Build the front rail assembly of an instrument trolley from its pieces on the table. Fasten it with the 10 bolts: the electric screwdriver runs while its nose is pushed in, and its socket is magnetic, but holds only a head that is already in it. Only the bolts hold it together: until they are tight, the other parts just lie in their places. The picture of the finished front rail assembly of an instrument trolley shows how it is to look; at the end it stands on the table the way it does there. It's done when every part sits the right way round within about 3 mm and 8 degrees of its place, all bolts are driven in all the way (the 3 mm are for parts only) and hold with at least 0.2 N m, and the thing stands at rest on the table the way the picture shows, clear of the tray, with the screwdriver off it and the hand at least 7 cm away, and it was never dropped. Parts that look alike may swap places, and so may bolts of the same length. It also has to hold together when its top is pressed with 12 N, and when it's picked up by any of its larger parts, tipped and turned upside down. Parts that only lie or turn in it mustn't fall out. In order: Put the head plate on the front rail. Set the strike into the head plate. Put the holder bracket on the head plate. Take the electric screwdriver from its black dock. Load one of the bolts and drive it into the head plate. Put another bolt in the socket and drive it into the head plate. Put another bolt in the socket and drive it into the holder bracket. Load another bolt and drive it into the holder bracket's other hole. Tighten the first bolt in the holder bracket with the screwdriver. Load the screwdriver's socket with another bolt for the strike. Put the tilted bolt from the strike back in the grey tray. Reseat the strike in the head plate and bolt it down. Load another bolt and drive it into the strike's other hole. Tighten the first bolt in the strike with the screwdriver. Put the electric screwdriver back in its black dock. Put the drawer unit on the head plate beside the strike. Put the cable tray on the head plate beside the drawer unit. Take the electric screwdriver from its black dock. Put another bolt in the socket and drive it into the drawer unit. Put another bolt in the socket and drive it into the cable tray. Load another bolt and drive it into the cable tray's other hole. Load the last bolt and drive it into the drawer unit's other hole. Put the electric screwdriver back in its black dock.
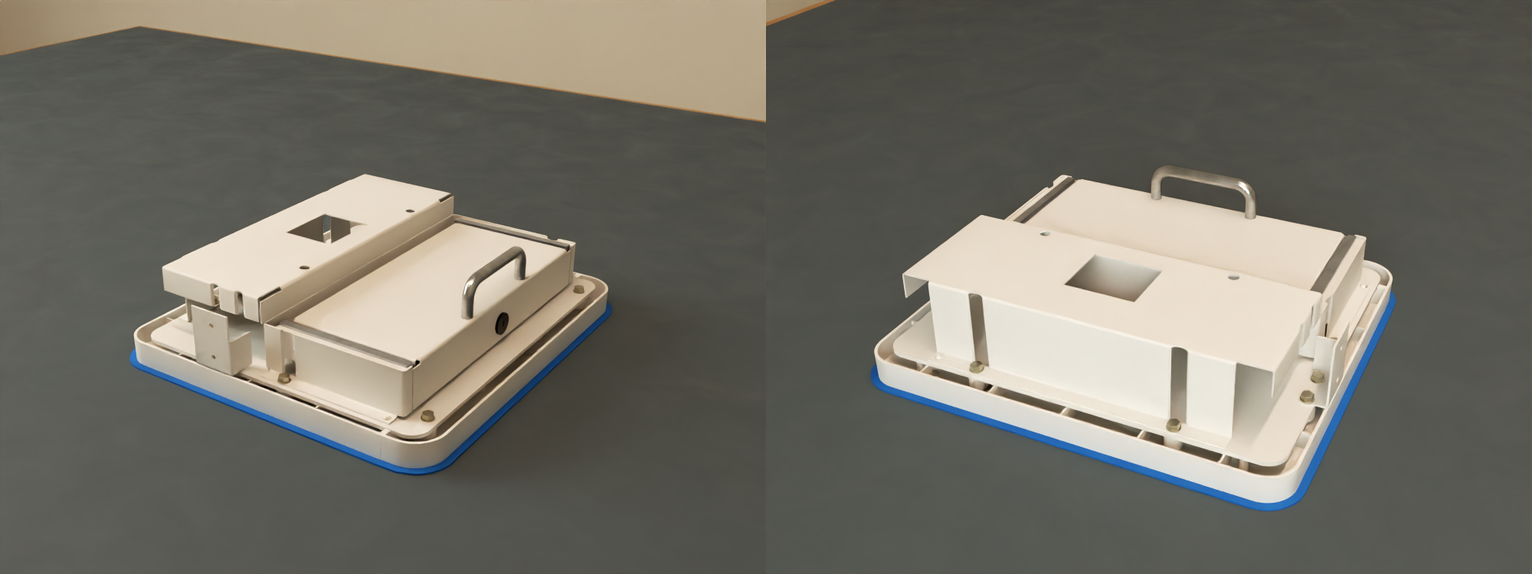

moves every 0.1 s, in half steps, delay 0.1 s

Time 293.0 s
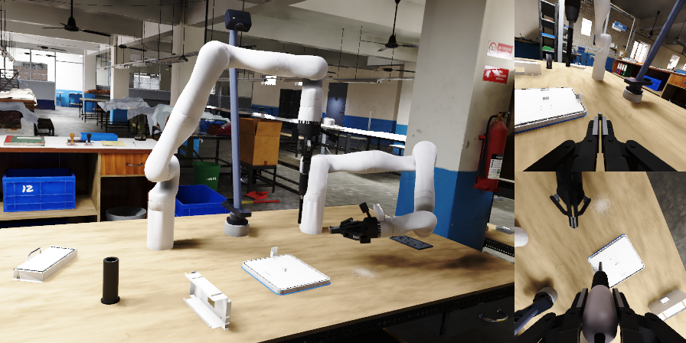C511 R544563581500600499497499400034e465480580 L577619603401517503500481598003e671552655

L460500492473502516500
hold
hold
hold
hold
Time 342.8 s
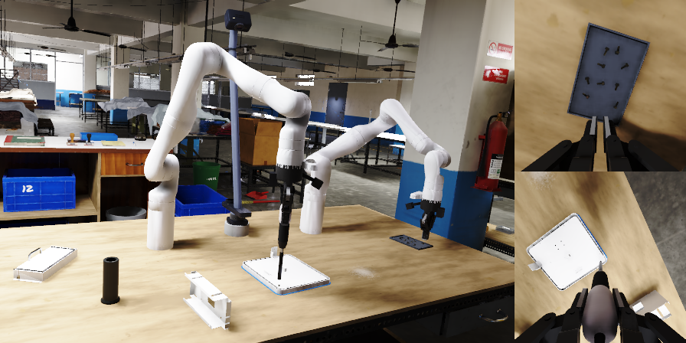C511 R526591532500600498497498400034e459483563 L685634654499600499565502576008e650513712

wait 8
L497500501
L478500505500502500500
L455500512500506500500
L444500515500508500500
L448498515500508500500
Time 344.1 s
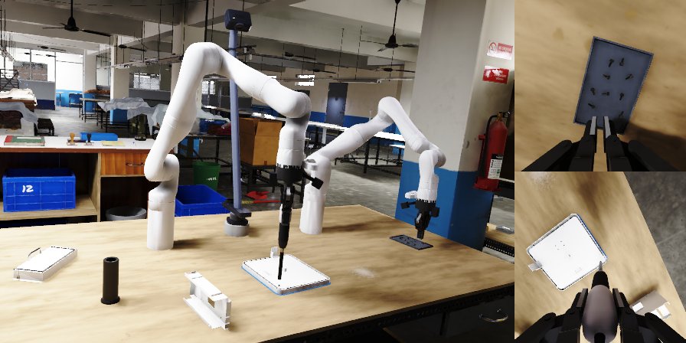C511 R527591532500600498497498400034e459483563 L678634655499600499567502574008e648511713

L464498510
hold
L498500499500500500500
hold
L500500500
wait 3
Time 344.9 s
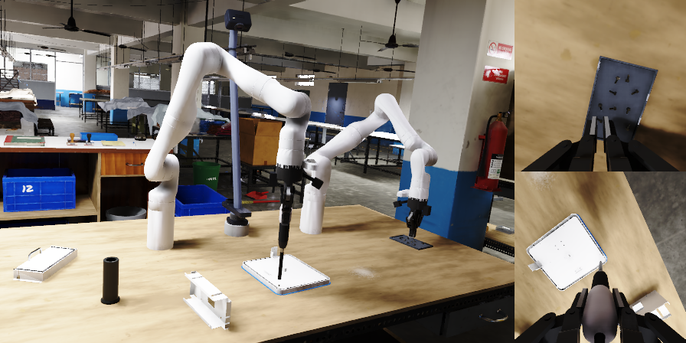C511 R527591532500600498497498400034e459483563 L672634657499600499569501572008e644508715

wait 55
L500504500
L500514500500504500500
L498526499500506500500
L500530500500506500500
L500528500500504500500
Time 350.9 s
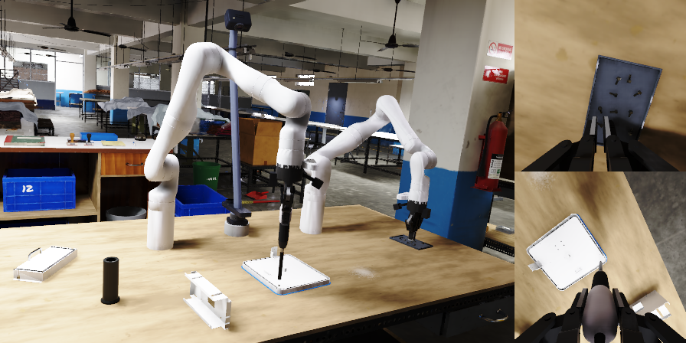C511 R527591532500600498497498400034e459483563 L672637657499600499571502570008e646509715

L500522500
L500514500
L500506500
L500502500500502500492
hold
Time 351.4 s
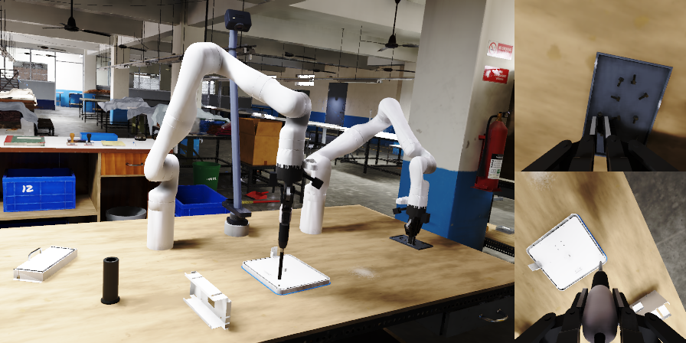C511 R527591532500600498497498400034e459483563 L672642657499600499572502569008e648512714

L500502500500500500500
hold
hold
hold
hold
hold
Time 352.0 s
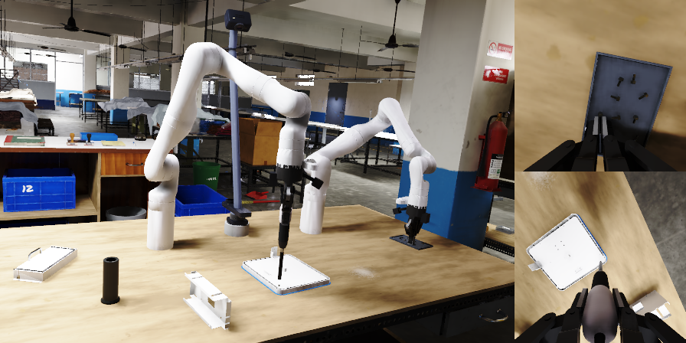C511 R527591532500600498497498400034e459483563 L672642657499600499573502569002e648512714

hold
hold
L500502500500500500508
hold
hold
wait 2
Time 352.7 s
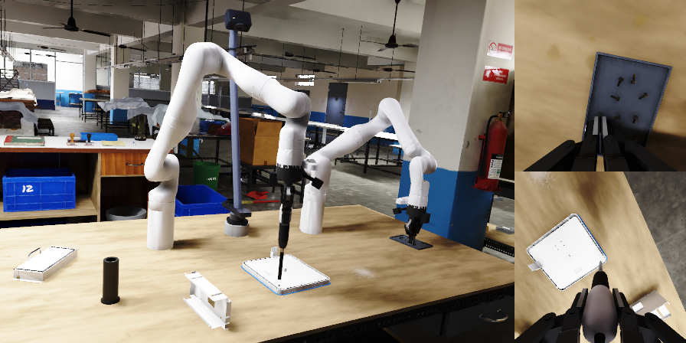C511 R527591532500600498497498400034e459483563 L672642657499600499573501569002e649512714

hold
hold
hold
hold
Le488466461
hold
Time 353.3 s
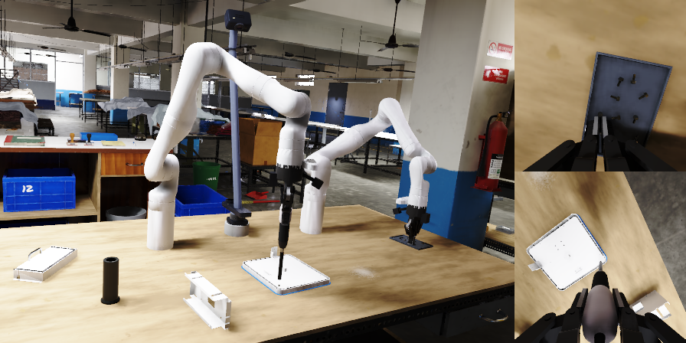C511 R527591532500600498497498400034e459483563 L672642657499600499573501569003e649512714

L500502500
hold
L499502502
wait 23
L499498502
L499476502
L500448500
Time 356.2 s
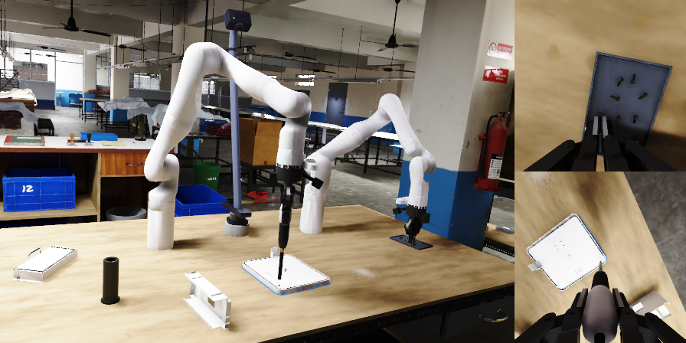C511 R527591532500600498497498400034e459483563 L672642657499600499573502569003e647508709

L501420498
L494410493500498504500e459470520
L476420475500494513500e483490516
L454442458502490523500
L437470441503486530500
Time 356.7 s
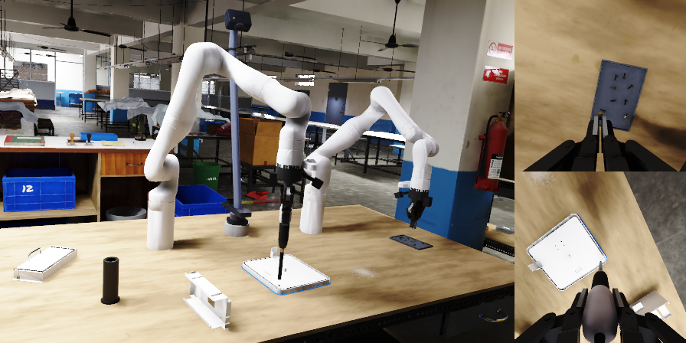C511 R527591532500600498497498400034e459483563 L670622655496600498571504570003e638500713

L426488432503482535500
L418502430506482538500
L415502431508482539500
L415504433507482541500
L414504435508482539500
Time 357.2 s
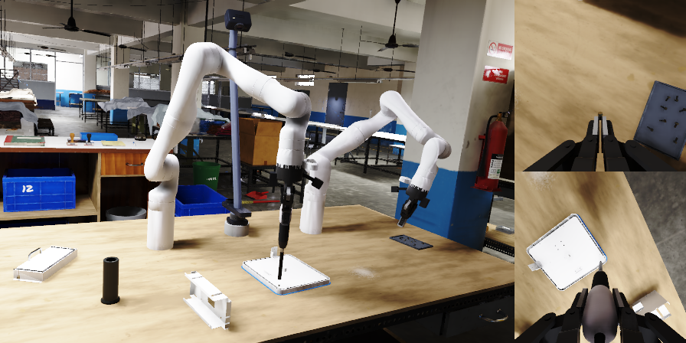C511 R527591532500600498497498400034e459483563 L650619638466594501556520581003e648506701

L412504438510482540500
L409502441512484541500
L409502445513484542500
L408500447514486540500
L406500451514486540500
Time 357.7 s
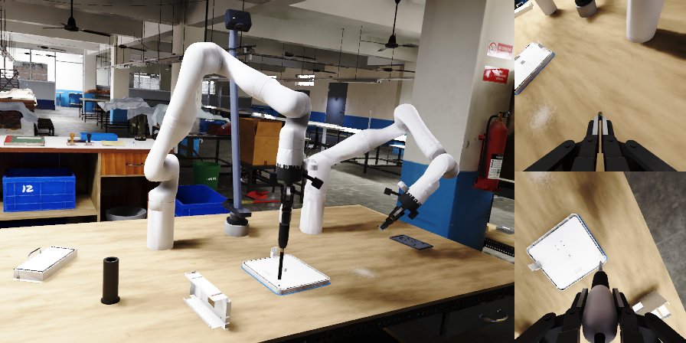C511 R527591532500600498497498400034e459483563 L626619622435576502534527590003e660519686

L407502453514486540500
L406502455517486539500
L403500456519488540500
L399500461519490540500
L399502465519492540500
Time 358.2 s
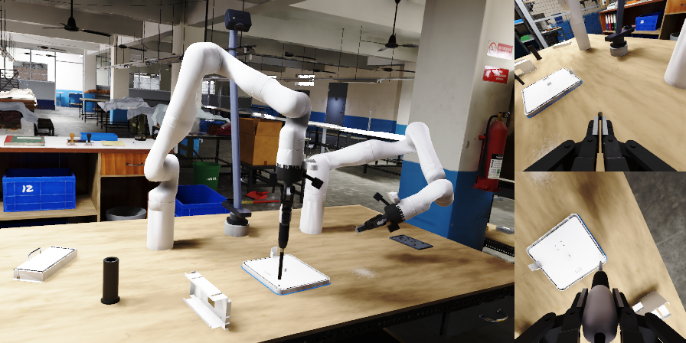C511 R527591532500600498497498400034e459483563 L603619611414551503515521597003e669537672

L400500468519492540500
L401500471519494540500
L411502478517494535500
L426502483516496527500
L456500490509498518500
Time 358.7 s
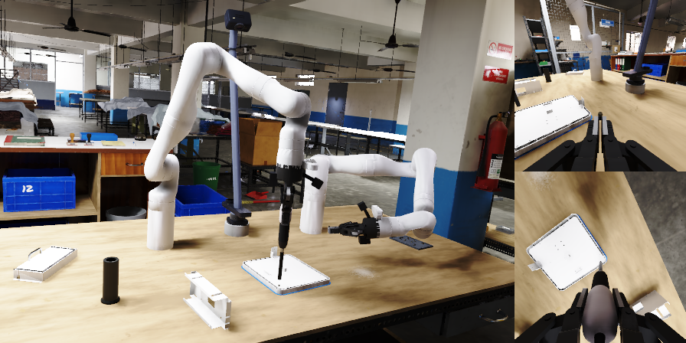C511 R527591532500600498497498400034e459483563 L574620602401513504504504600003e673562659

hold
hold
hold
hold
hold
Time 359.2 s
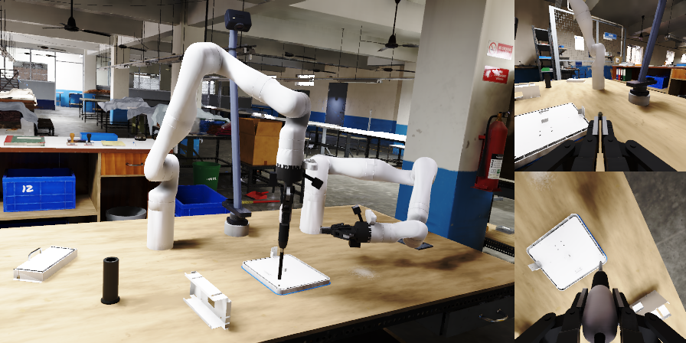C511 R526591532500600498497498400034e459483563 L568619601400505503503500600003e673568656

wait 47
R500496500
R500484500
R500466500
R502440501
R501424503
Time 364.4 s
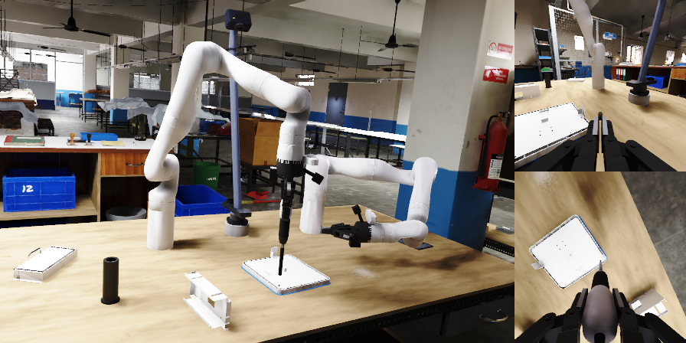C511 R526588532500600498497498400034e459482564 L568619601400506503503501600003e673568656

R510418516
R520422536
R534446563500500500500
R543472578
R547490587
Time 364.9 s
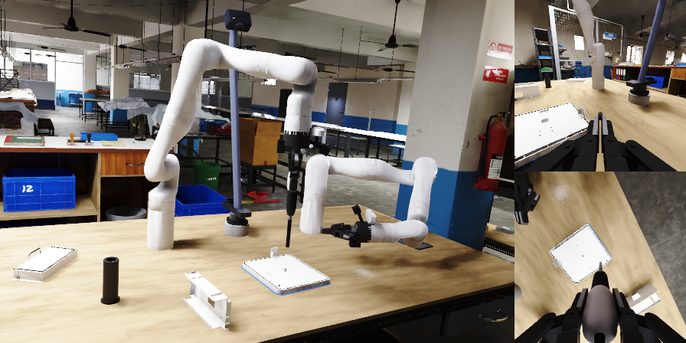C511 R532568541501600498497498400034e458480570 L568619601400506503503501600003e673568656

R547492587
R546492589
R548492589
R549492588
R549494588
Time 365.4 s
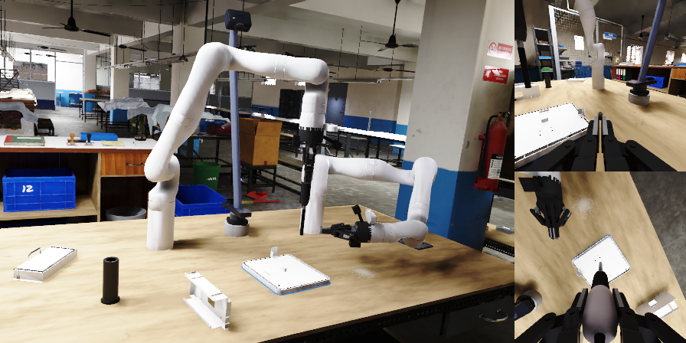C511 R543566563500600498497498400034e466481577 L568619601400506503503501600003e673568656

R546492589
R548490589
R548492589
R549492588502500501500
R545494586
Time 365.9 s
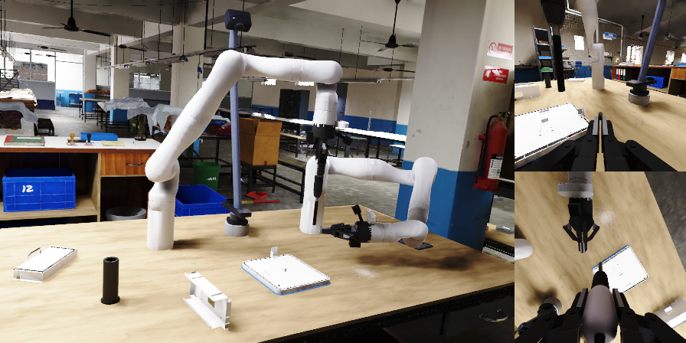C511 R558564589500600498497498400034e478485584 L568619601400506503503501600003e673568656

R543496578
R531508557
R516520527
R506520507
hold
